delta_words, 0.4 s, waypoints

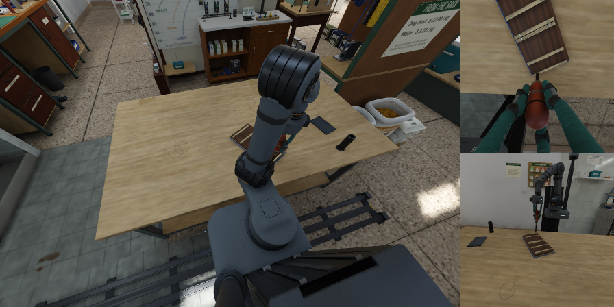R 228 580 433, 0 100 1, 47 0 88, 33. Base. Camera 768, 0 83 56, 100 0 0

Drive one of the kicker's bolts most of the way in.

R down 7 close 33 B500500500
